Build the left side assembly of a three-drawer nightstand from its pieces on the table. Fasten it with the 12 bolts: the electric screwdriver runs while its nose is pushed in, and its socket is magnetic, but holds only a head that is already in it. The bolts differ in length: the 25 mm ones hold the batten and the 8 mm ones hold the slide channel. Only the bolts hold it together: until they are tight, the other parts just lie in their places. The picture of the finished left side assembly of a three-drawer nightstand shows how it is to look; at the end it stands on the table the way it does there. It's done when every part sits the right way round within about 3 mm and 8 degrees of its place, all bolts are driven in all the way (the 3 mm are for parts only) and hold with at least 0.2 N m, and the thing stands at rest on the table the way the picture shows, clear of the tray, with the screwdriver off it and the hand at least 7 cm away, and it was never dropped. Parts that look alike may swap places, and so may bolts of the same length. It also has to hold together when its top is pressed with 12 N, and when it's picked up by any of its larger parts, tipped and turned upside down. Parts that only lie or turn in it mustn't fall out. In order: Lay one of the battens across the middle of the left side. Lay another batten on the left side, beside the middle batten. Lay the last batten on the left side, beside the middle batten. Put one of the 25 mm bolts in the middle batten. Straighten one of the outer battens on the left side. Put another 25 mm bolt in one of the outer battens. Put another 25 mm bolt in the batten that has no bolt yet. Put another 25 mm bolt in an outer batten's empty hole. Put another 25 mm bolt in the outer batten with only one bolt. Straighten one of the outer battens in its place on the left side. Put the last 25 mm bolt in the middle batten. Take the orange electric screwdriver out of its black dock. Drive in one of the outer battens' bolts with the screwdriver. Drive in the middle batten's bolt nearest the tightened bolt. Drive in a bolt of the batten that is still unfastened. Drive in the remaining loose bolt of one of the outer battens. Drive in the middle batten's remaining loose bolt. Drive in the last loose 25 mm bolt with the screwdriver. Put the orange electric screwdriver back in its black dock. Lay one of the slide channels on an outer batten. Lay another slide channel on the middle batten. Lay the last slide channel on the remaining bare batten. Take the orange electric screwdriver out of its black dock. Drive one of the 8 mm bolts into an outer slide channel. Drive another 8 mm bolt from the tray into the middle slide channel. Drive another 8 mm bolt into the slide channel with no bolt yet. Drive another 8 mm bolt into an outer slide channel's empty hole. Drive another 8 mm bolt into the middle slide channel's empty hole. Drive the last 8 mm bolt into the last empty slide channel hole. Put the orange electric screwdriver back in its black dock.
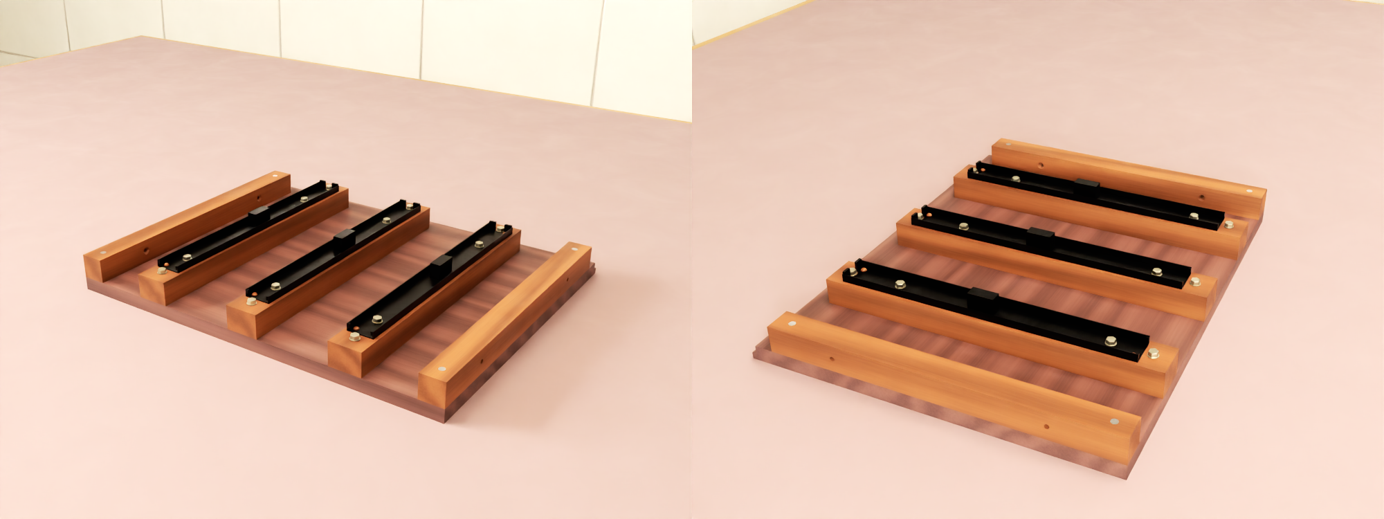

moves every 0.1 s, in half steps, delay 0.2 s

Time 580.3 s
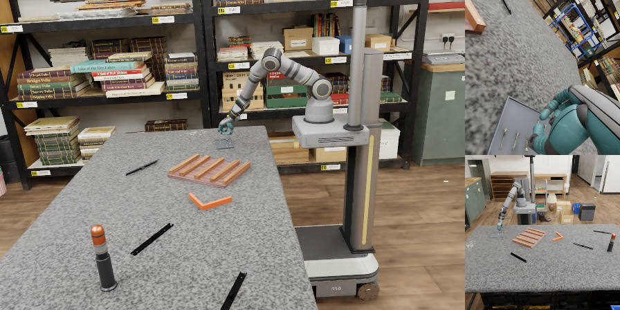C522 R479670761503600507406500535002t515529590i515550592m506536562e539566712

R519500540487548510500
R519504540487546510500
R516516534489542509500
R515532528491534507500
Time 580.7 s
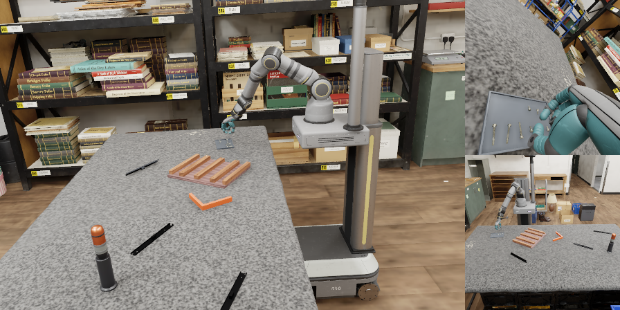C522 R483670767499600499419500558002t515529590i515550592m506536562e540565715

R510550519495526507500
R508562513496516504500
R503558506e469560479
R500546504
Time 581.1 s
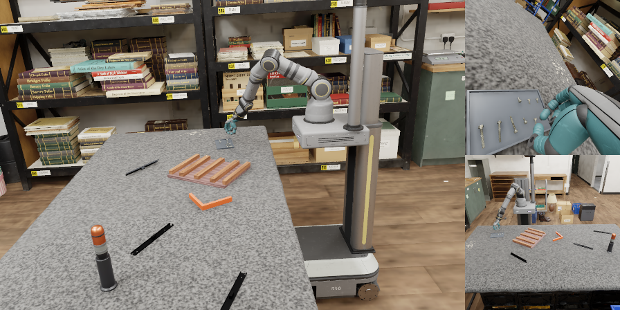C522 R485674772494600494432500574002t515529590i515550592m506536562e538568716

R500528502
hold
hold
hold
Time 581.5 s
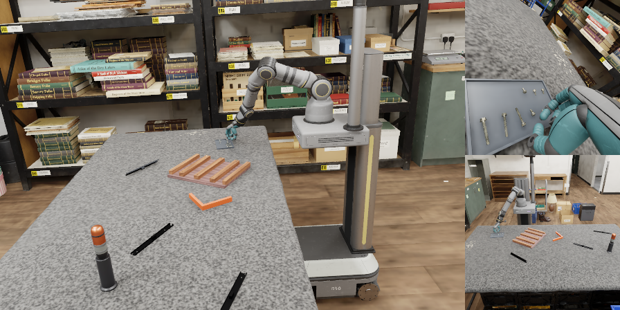C522 R485682772492599493435500576002t515529590i515550592m506536562e534576714

R500500500
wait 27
R498500498500502500500
R498500496
R495502495500504500500
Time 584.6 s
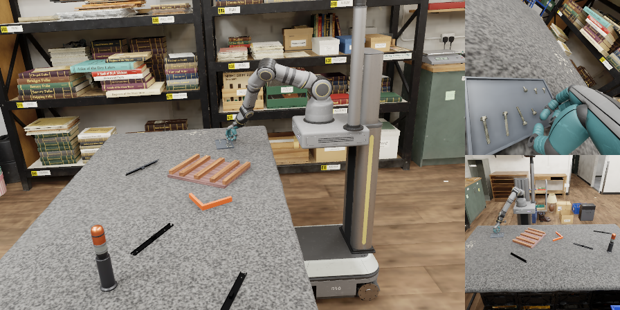C522 R485683773492599493435500576002t515529590i515550592m506536562e533577713

R493502493
R491504491500504500500
R491504491500504500500
R491504491500504500500
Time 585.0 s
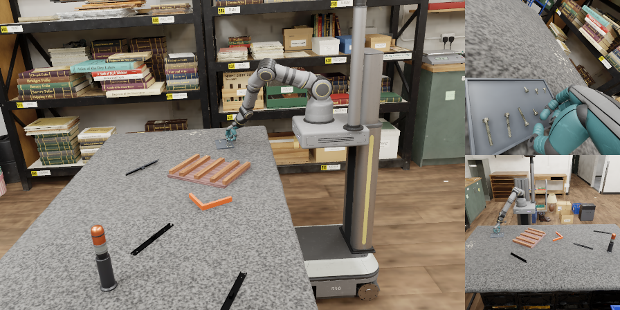C522 R485683772492599494436500577002t515529590i515550592m506536562e533577713

R491502491500504500500
R491502491500504500500
R493504491500504500500
R493506491
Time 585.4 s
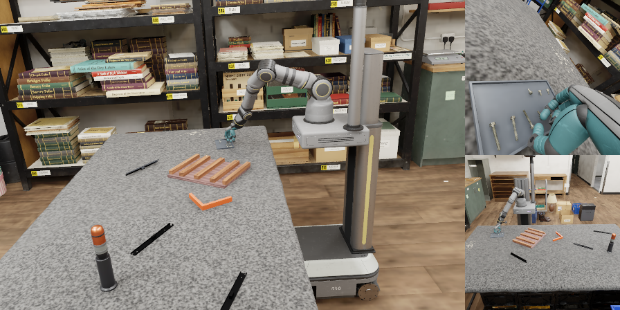C522 R484683770492599494438500578002t515529590i515550592m506536562e533578712

R495508493500502500500
R496508496500502500500
R498508498
R500508500
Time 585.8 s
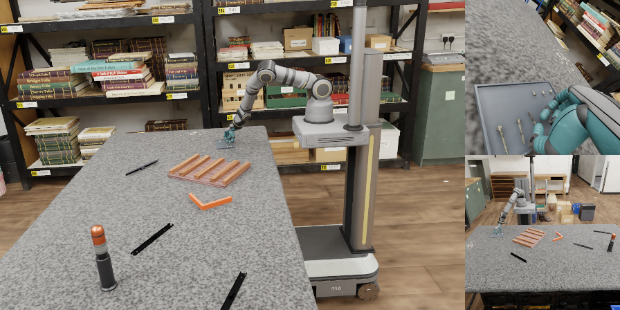C522 R482684769492600494439500579002t515529590i515550592m506536562e533579711

R500506500
R500506502
R498506502
R500506502
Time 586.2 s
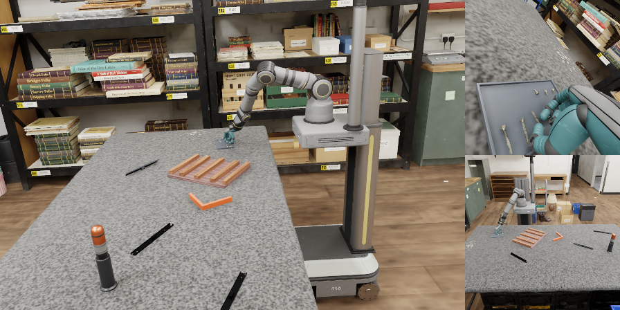C522 R482686769492600494440500580002t515529590i515550592m506536562e532580710

R500506500
hold
R500500500
Ri500501501
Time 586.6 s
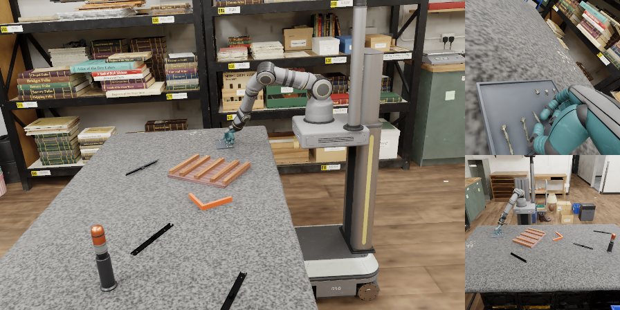C522 R482686769492599494440500580002t515529590i515550591m506536562e532581710

hold
hold
hold
hold
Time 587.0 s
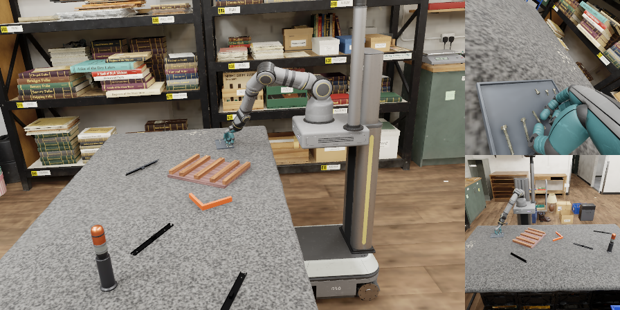C522 R482686769492599494440500580002t515529590i515550592m506536562e532581710

hold
Rt500502500i500498500
Rt500504500i500495500
Rt500504500
Rt500504500i501495500
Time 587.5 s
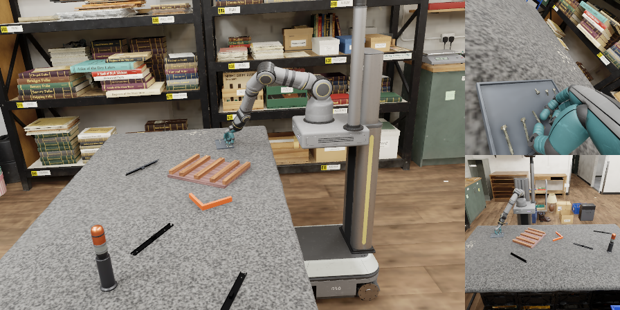C522 R482686769492599494440500580000t515530590i515549592m506536562e532581710

Rt500503500i501496500
Rt500499500i500499500
R500502500t500500499i500499499m500500499
Rm500500498
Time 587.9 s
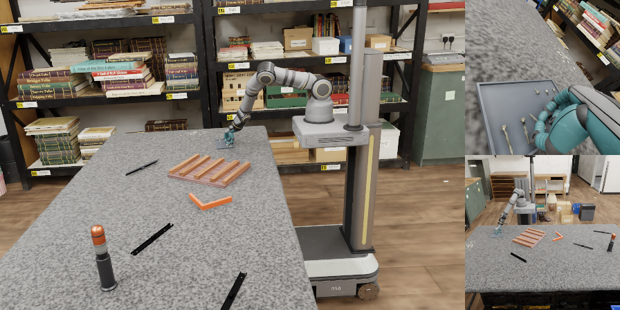C522 R482686769492599494440500580000t515533591i516544592m506536562e532581710

R500502500t500502499i500498499
R500502500m500500498
hold
Rm500501498
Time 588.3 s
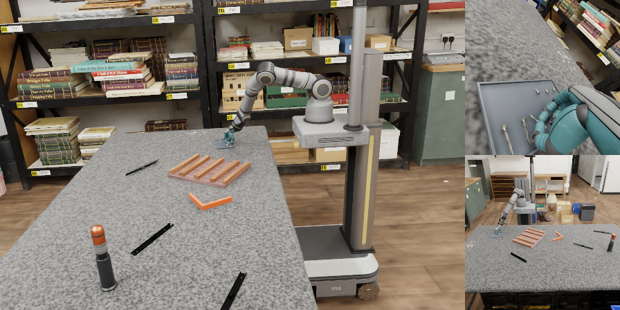C522 R482686769492599494440500580000t515533590i516544591m506536560e532581710

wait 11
Re508482535
hold
Rt501502500
hold
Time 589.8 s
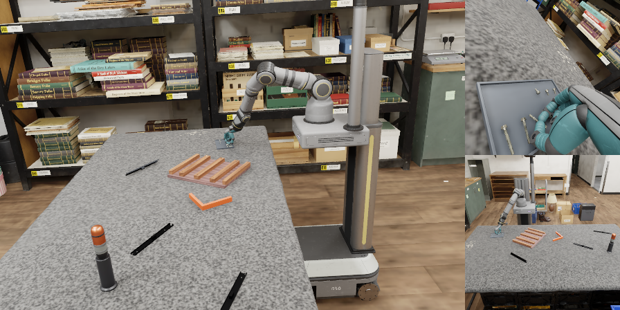C522 R482686769492599494440500580000t515533590i516544591m506537558e532580711

hold
hold
R500504500
hold
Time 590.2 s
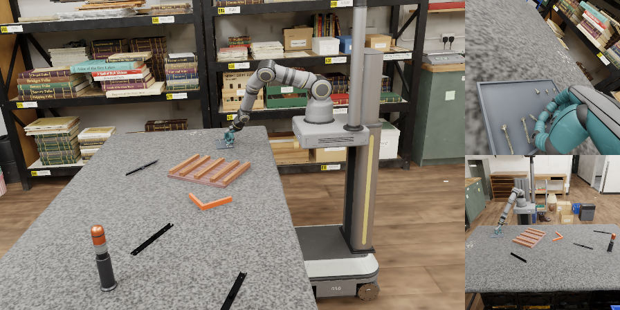C522 R482686769492600494440500580000t515533590i516544591m506537558e533578715

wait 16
R500502500
R500500500
R500496500
R500488498
R500474498t500502499
R500456498
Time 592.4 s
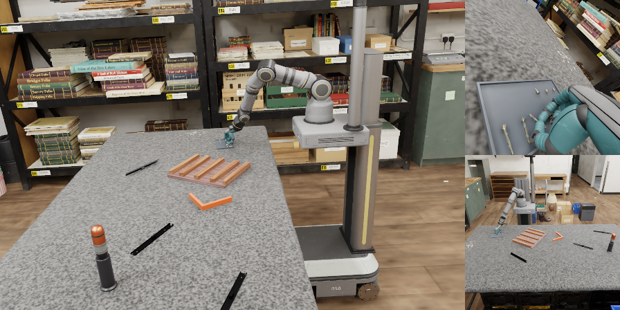C522 R482686769492599494440500580000t515533590i516544591m506537558e533578715

R500440498502498498500
R500430498504498496500
R499432492507494489500
R502442484512492482500
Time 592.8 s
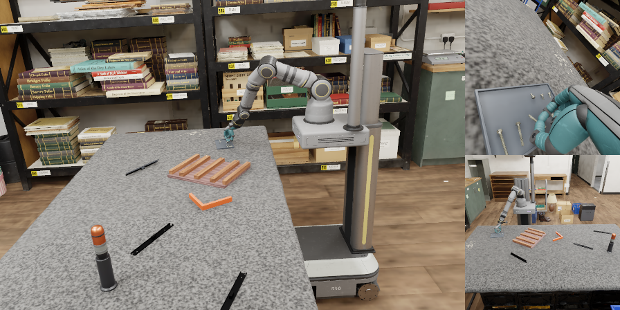C522 R482681768492600494440500580000t515533590i516544591m506537558e535574715

R505458473519488476500
R506476467525486471500
R508488465529484468500
R510494465531482468500
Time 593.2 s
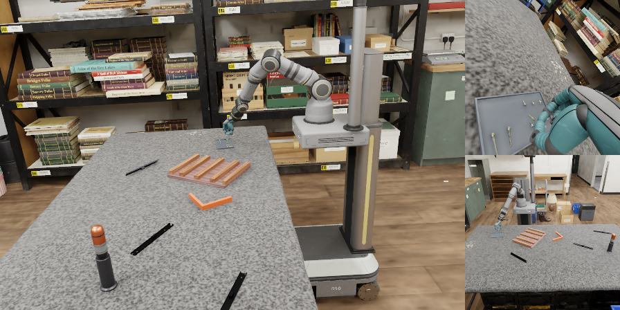C522 R483671766500600499437500577000t515533590i516544591m506537558e539566712

R510496463533482468500
R510498461533482468500
R508498461533482468500
R508498463535482470500
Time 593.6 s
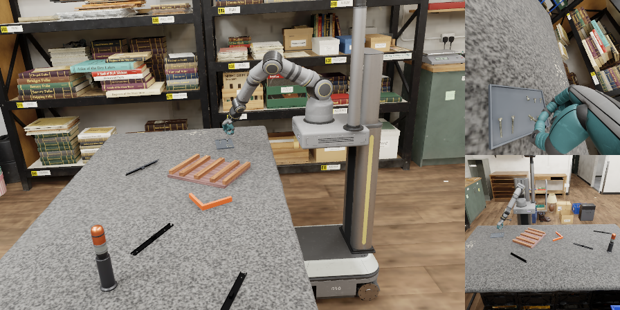C522 R484670761516597516430500571000t515533590i516544591m506537558e538568700

R508498463535482470500
R508500463537482472500
R510500463537482472500
R510500461537482474500
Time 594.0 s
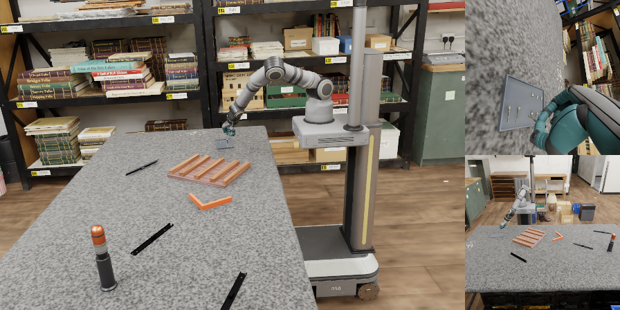C522 R486669756529589535423500564000t515533590i516544591m506537558e539573688

R510500465535482476500
R508500467532484478500
R507500475526488483500
R504500481519492488500
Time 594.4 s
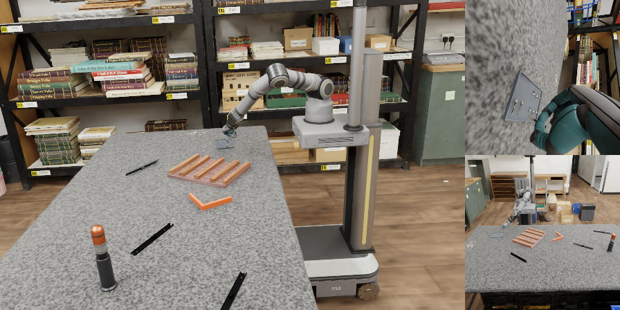C522 R488669750537575555417500556000t515533590i516544591m506537558e541580678

R503502490
R502502496506498497500
hold
hold
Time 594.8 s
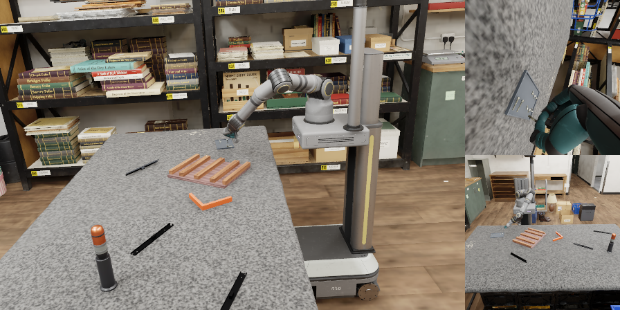C522 R489668747539565565414500551000t515533590i516544591m506537558e543584673

hold
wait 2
B500501500
B501505500
B503514500
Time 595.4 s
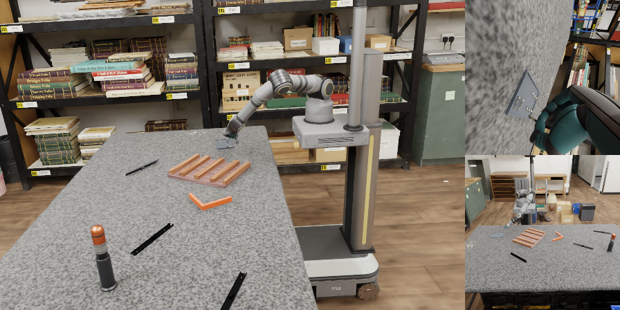C522 R489669746539564566414500551000t515533590i516544591m506537558e543585672

B506524500
B508534500
B510543500
B511550500
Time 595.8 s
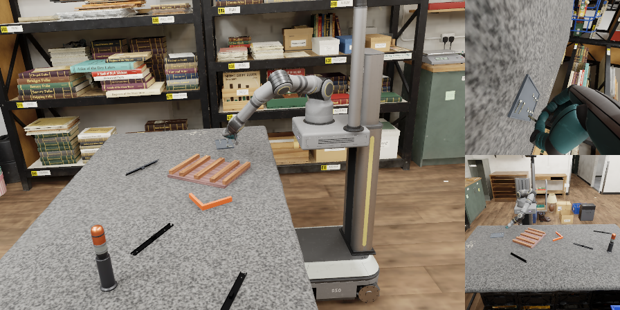C522 R488669742539564566414500551000t515533590i516544591m506537558e542585667

B513557499
B514562499
B515566500
B515569500
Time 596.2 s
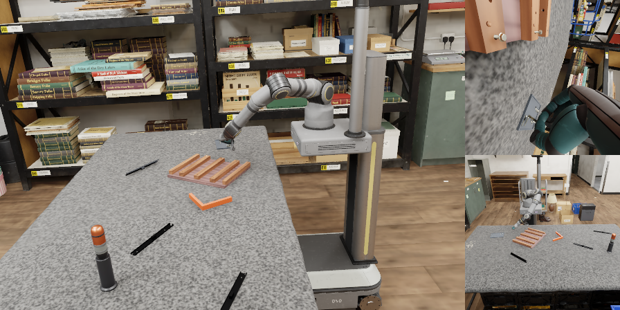C522 R483669721539564566414500551000t515533590i516544591m506537558e538585647

B516570500
B516570499
B516568499
B515565500
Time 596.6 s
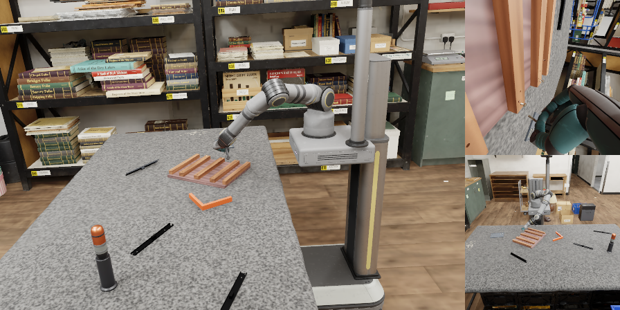C522 R477669693539564566414500551000t515533590i516544591m506537558e532585619

B513561500
B512555500
B511547500
B509539500
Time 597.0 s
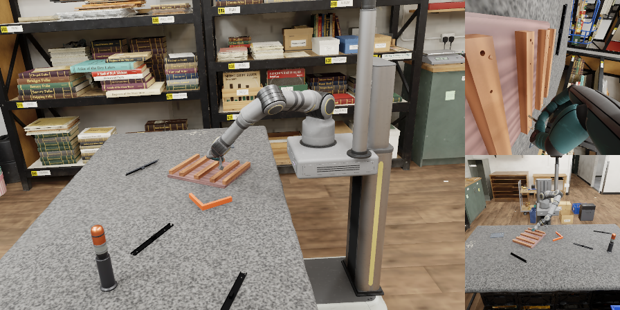C522 R471669666539564566414500551000t515533590i516544591m506537558e525585592

B507530499
B505521500
B502511500
hold
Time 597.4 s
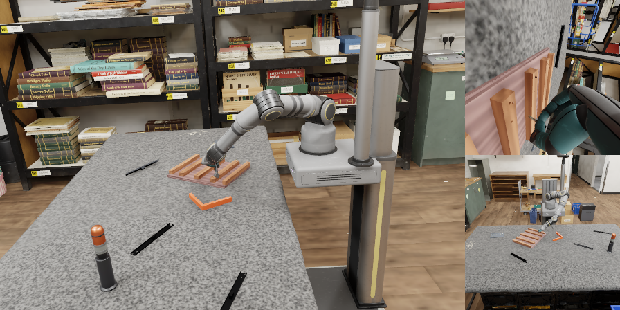C522 R467669649539564566414500551000t515533590i516544591m506537558e521585575

hold
R500498502
hold
hold
